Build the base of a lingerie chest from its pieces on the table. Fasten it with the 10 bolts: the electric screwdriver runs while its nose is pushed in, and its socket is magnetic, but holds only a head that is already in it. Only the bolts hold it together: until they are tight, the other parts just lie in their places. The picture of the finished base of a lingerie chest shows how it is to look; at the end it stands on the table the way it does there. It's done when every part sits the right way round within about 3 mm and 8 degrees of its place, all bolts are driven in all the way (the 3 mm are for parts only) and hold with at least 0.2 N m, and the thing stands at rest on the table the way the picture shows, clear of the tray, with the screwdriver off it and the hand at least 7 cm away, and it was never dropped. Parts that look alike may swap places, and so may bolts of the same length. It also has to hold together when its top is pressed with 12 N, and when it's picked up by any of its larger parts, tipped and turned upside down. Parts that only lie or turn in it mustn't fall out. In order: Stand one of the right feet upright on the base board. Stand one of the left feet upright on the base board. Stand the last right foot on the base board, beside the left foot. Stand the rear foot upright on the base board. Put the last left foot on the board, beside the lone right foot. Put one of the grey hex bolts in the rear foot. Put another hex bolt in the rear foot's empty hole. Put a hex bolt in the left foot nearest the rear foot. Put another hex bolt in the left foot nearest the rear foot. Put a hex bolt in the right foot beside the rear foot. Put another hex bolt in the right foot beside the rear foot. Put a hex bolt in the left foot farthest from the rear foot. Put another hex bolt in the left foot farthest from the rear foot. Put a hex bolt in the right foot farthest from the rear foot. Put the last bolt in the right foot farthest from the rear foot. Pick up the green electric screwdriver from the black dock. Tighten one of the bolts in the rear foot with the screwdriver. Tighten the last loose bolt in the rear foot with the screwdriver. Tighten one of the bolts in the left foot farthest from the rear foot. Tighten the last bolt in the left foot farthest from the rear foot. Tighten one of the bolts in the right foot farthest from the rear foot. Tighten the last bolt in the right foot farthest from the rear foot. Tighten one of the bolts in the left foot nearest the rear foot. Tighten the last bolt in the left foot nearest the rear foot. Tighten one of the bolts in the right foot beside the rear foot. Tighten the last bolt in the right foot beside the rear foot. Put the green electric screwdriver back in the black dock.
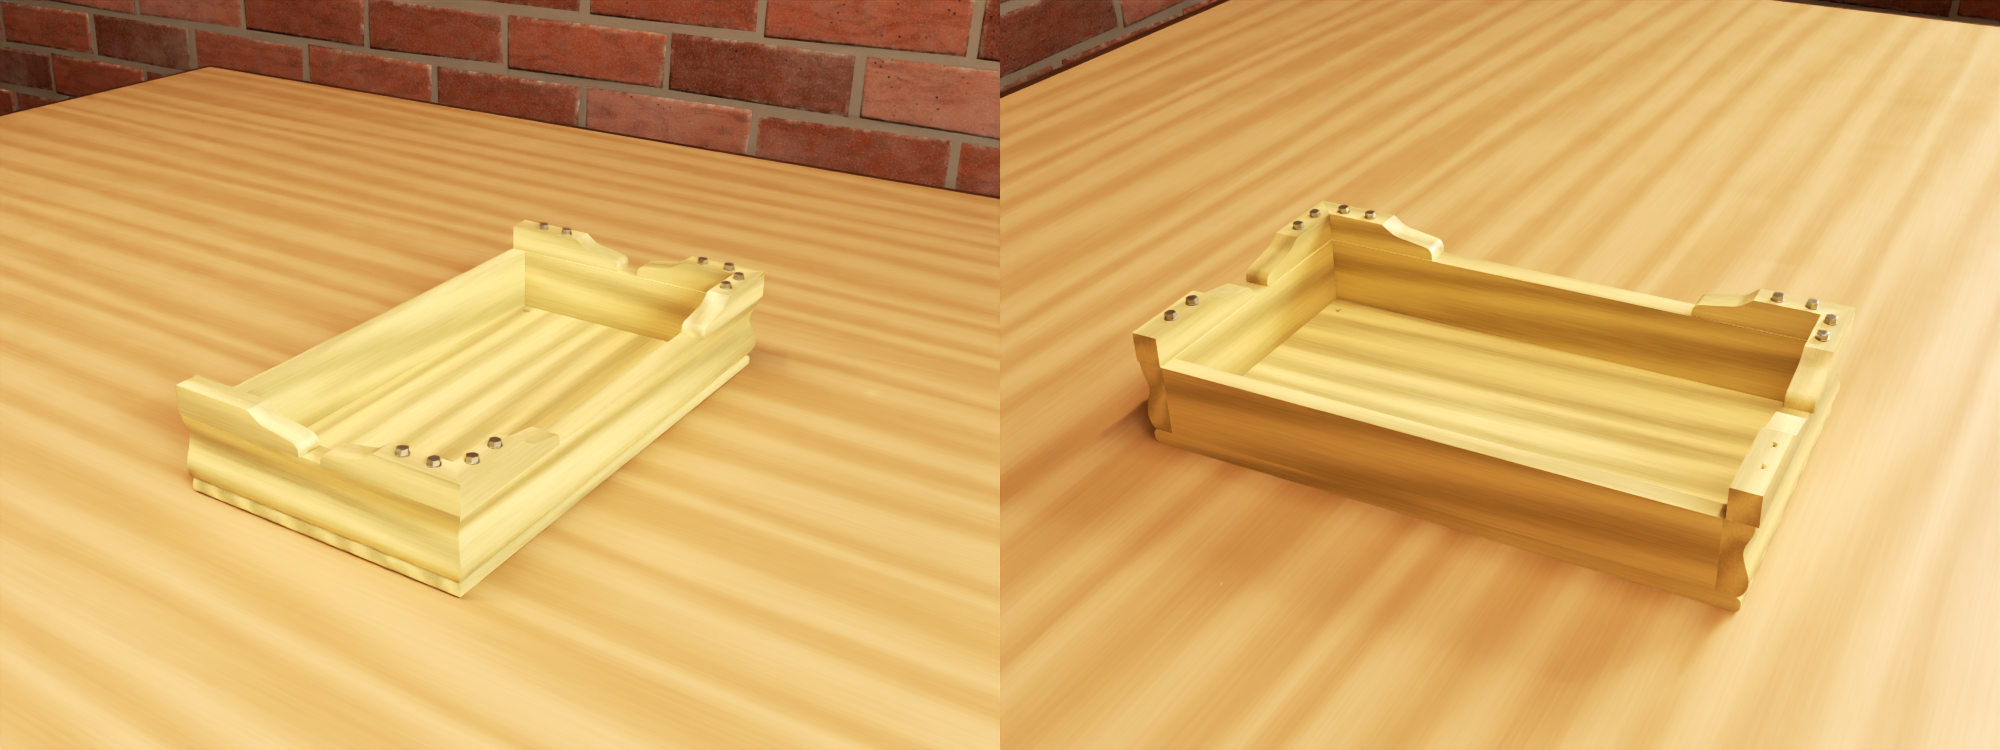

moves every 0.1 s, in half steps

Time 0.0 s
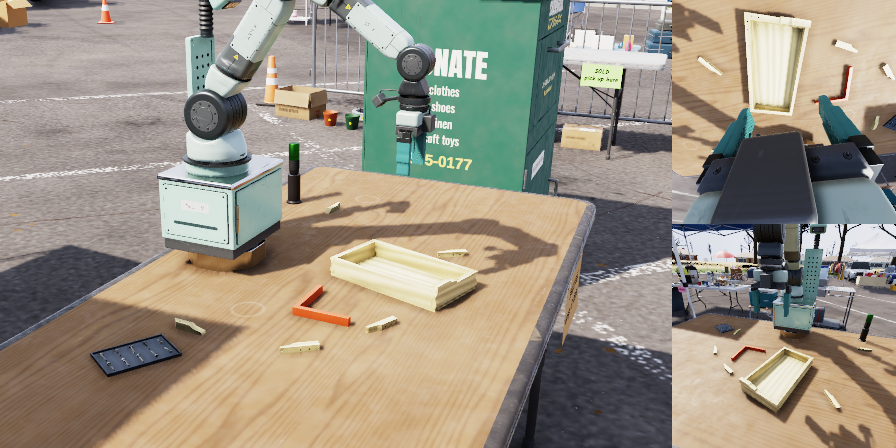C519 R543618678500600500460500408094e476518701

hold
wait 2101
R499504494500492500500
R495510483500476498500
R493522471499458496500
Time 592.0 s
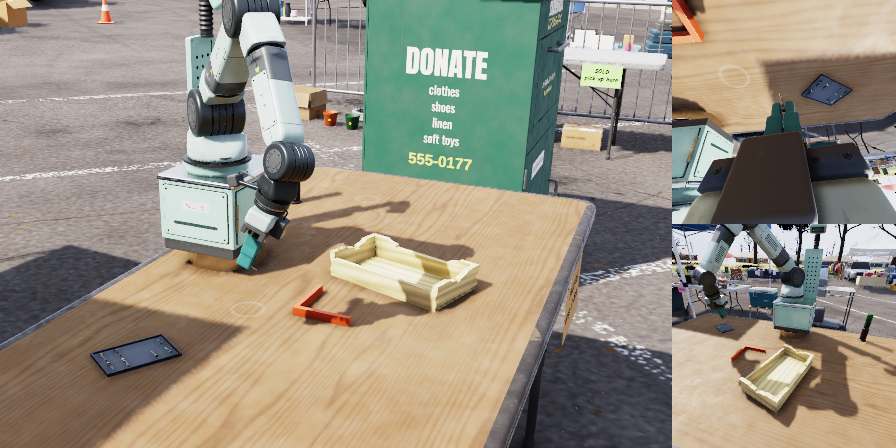C519 R459650615460591511474500403006e458534656

R581490554505464519500
R581488556503464520500
R582488558501464522500
R576490561499466522500
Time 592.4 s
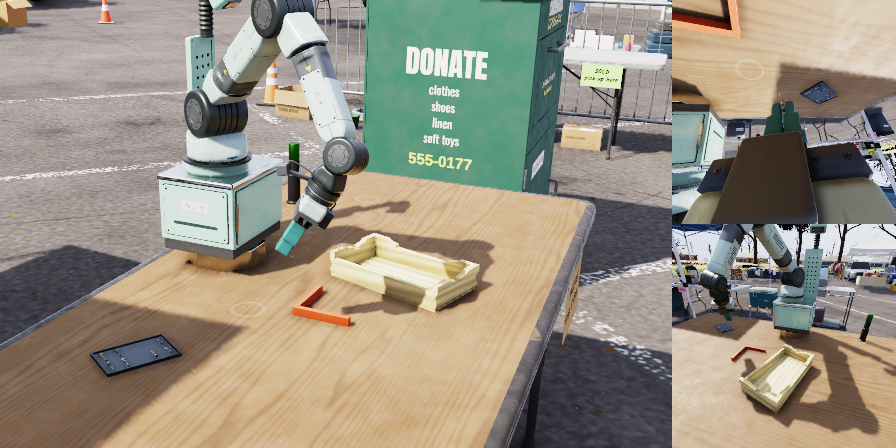C519 R476647627445583499501500400006e473534664

R579490565499466520500
R574492563499466520500
R574494563497464521500
R569496566495464519500e554516550
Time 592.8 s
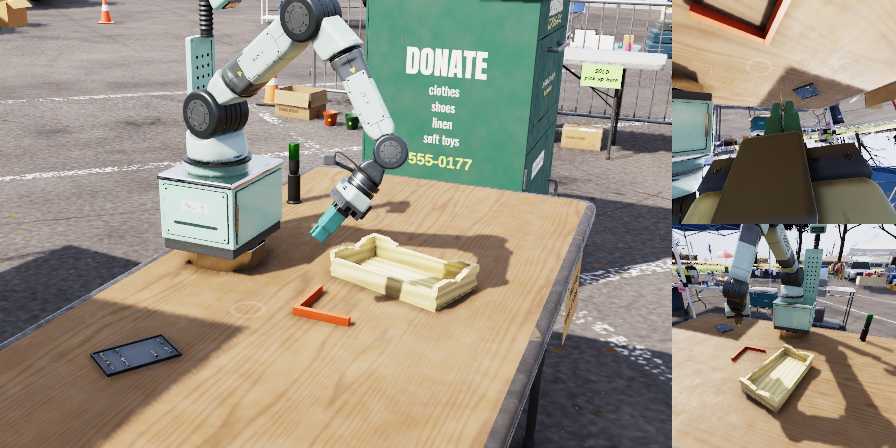C519 R493645641435574482528500404006e487537676

R565498569493466519500
R565498571491464520500
R568498573491464518500
R566498575491464518500
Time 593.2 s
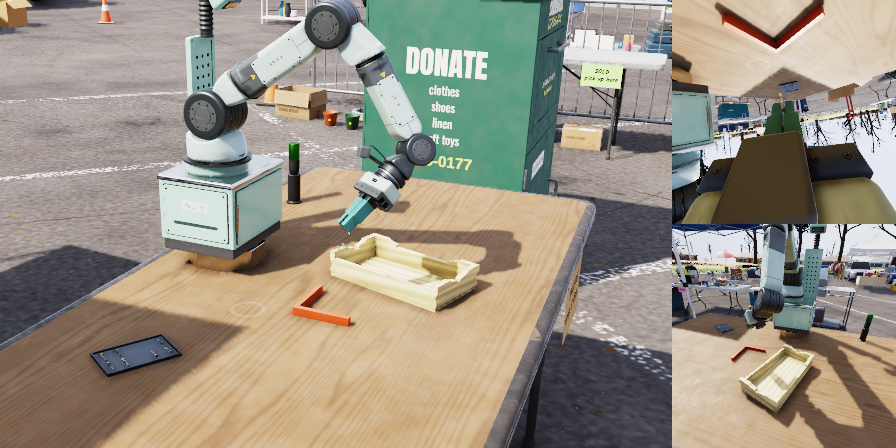C519 R507645657433562459552500415006e498541689

R564498577489464518500
R558500578486464516500
R557504582484464517500
R553508585484462515500
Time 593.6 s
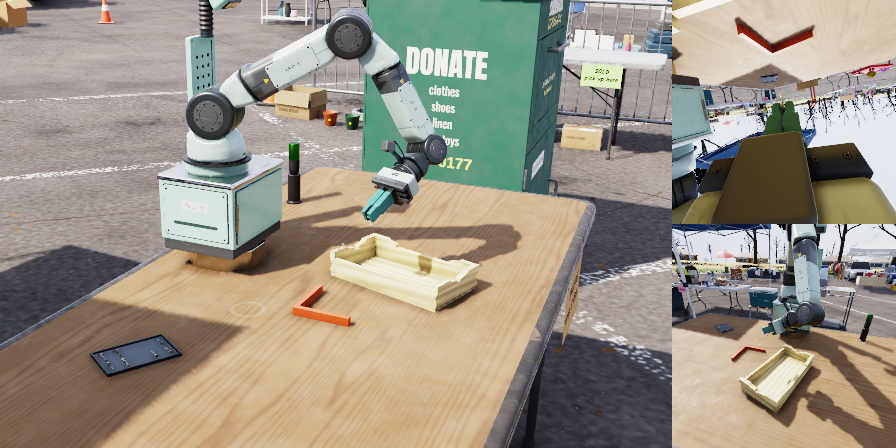C519 R521645674441548436574500432006e508548705

R549510586484462513500
R548510590482462513500
R546512590481464511500e521550584
R542518591481462509500
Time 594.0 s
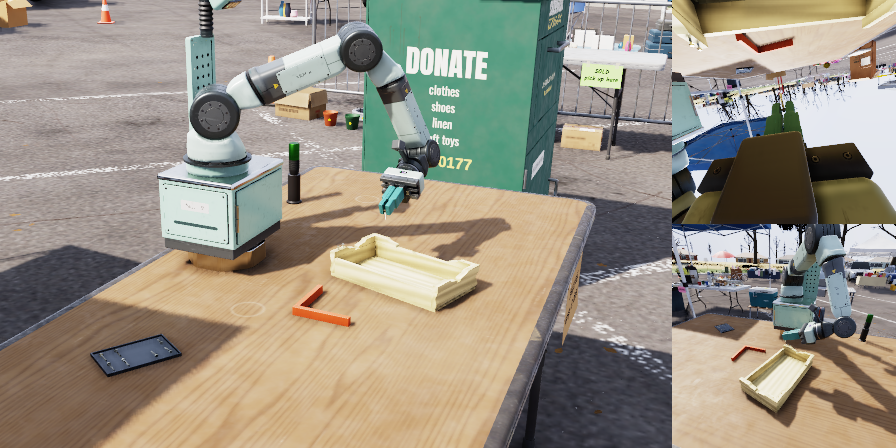C519 R530647691456536418588500453006e514558724

R538522587481462509500
R536528590479462507500
R535534586479464505500
R530542580480466503500
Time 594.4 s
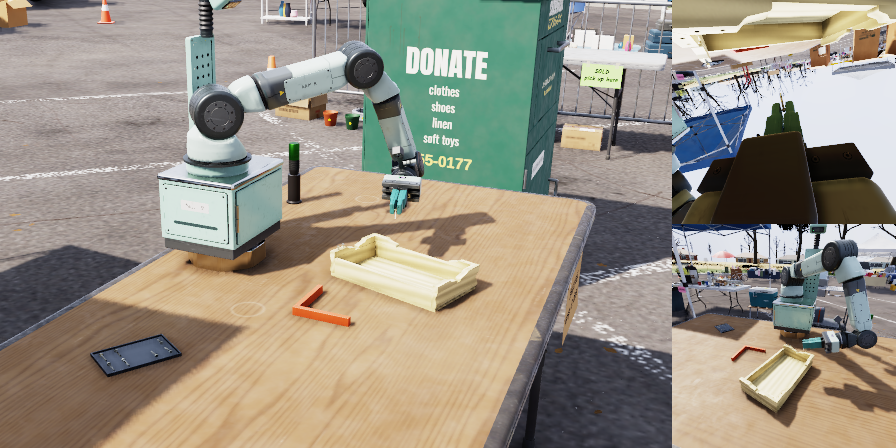C519 R539654712482518403598500482006e515571744

R525552571482468503500
R516556550488478502500
R506548527494488501500
R502528512
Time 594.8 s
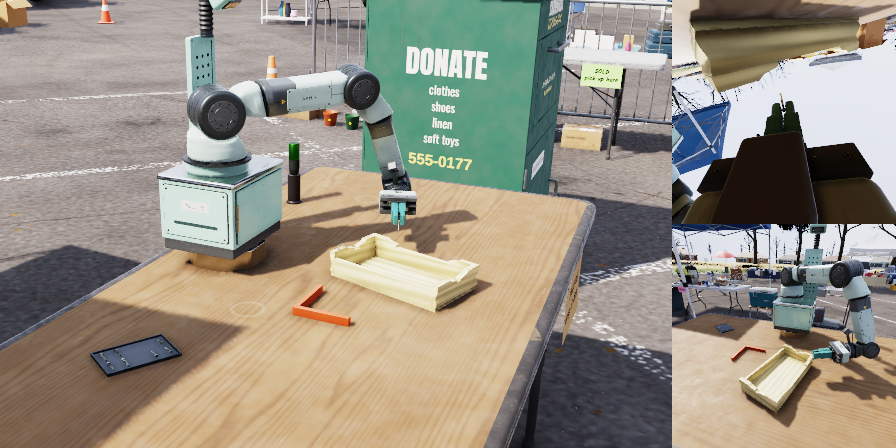C519 R542664722495510401600501495006e513587756

hold
hold
hold
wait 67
R496500499
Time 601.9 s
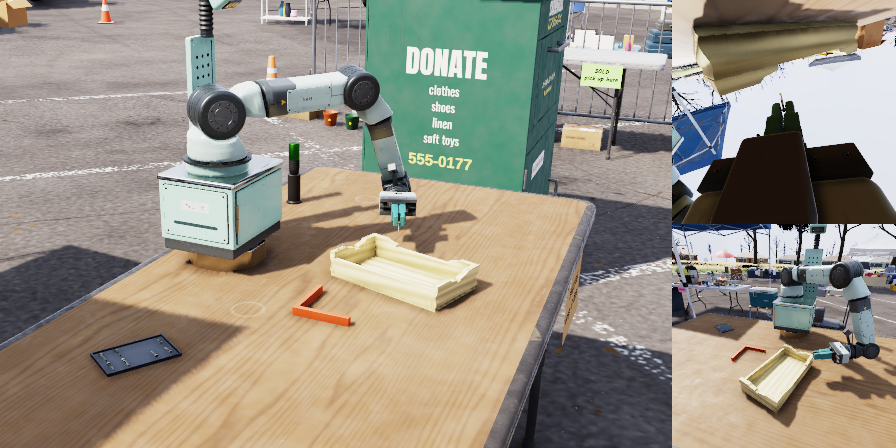C519 R542665722495511401600500496006e513587756

R490500500
R488500500
R488502500
R490502500
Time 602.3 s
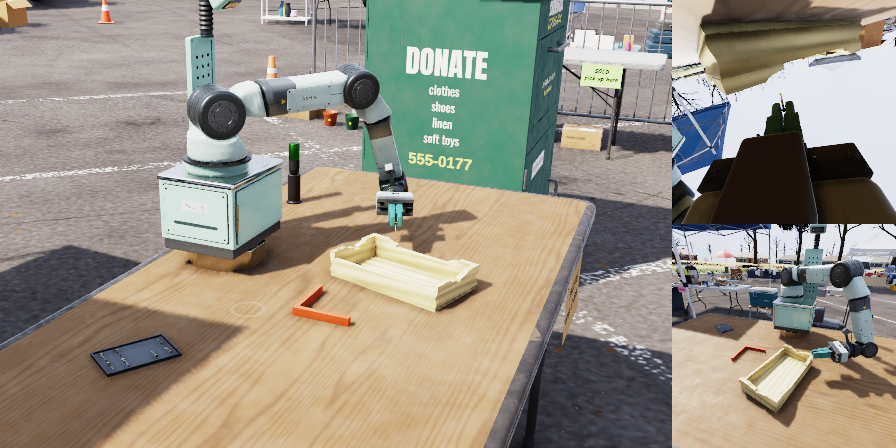C519 R540665722496511401600500496006e513586756

R490500500e501498496
R490500498
R490502498
R488502498
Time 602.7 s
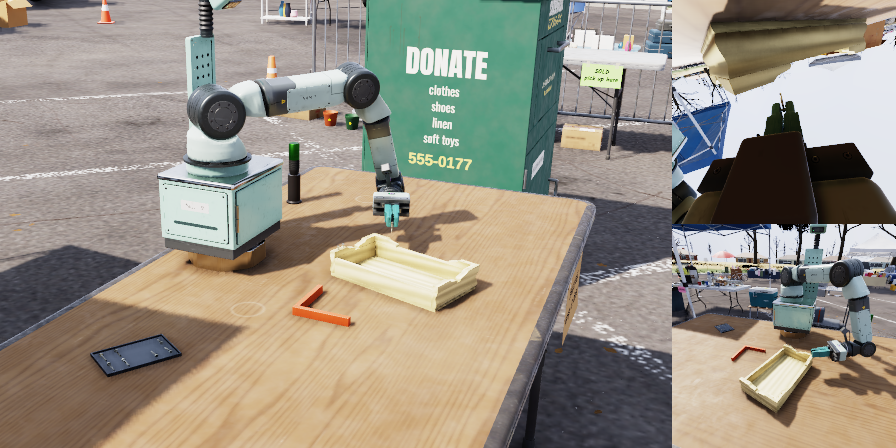C519 R537665721496511401600500496006e513586756

R488502500
R490502500
R490504500
R490504500
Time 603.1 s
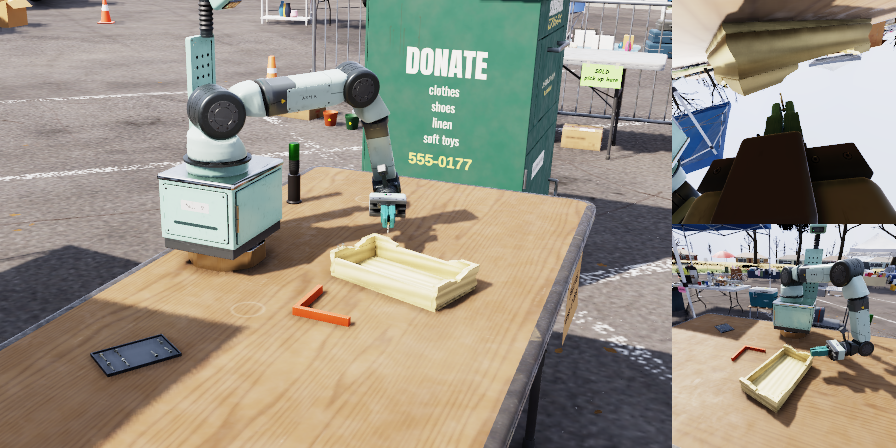C519 R535666721496511401600500496006e513585756

R490504500
R492506499
R494510499
R496510499
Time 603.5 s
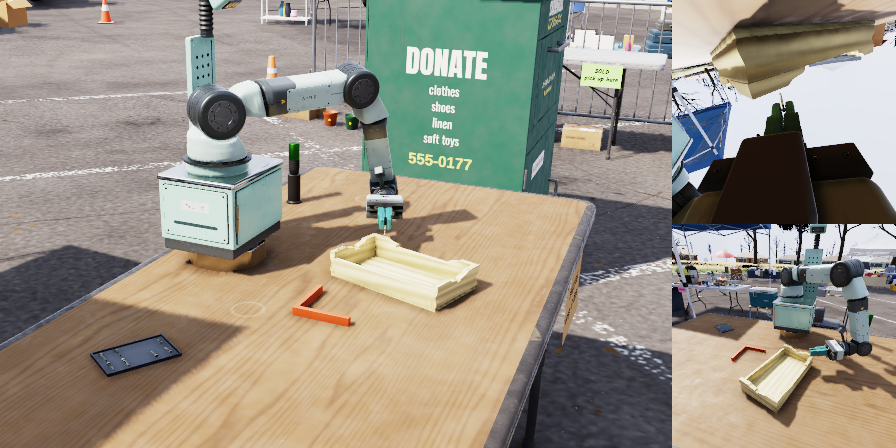C519 R533667721496511401600500496006e513586756

R500506498
R502504500
hold
R500502500
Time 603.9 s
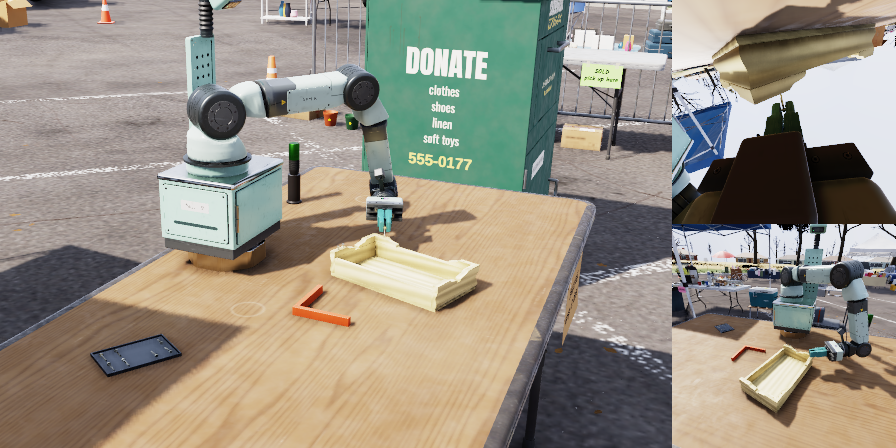C519 R533668721495511401600500495006e513587756

hold
R500502502
R498502502
hold
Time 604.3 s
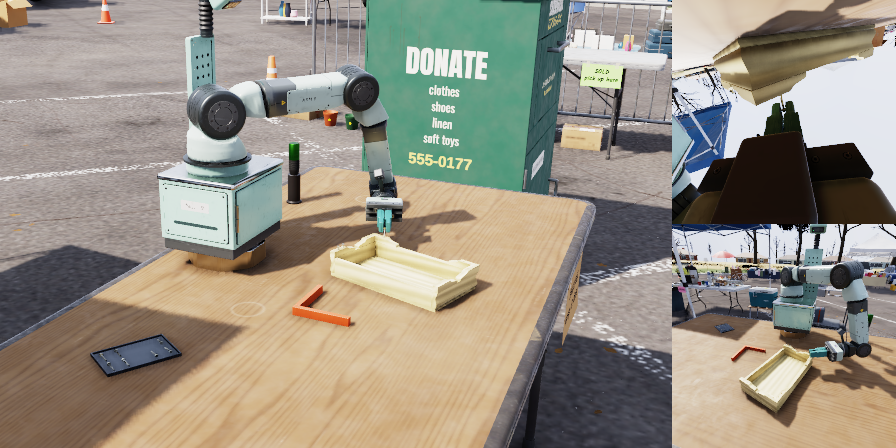C519 R533669721495511401600500495006e513588756

R500500498
hold
R502502500
hold
hold
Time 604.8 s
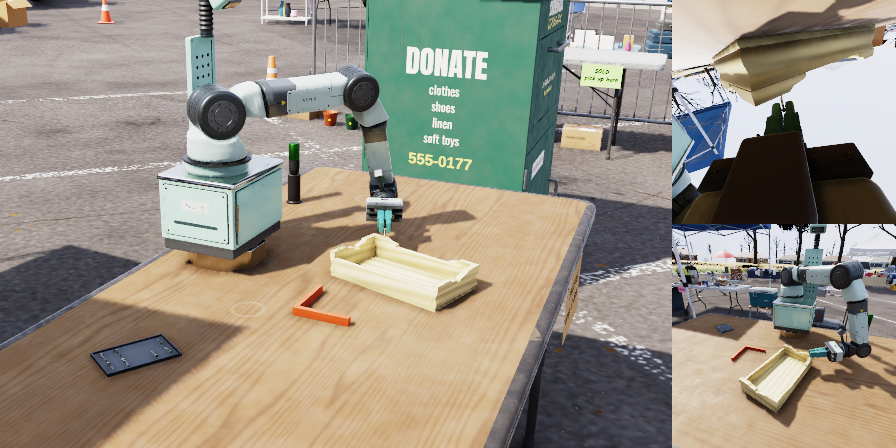C519 R533669721495510401600500495006e513588756

R500502500500498500500
hold
hold
R500504500
R500506500
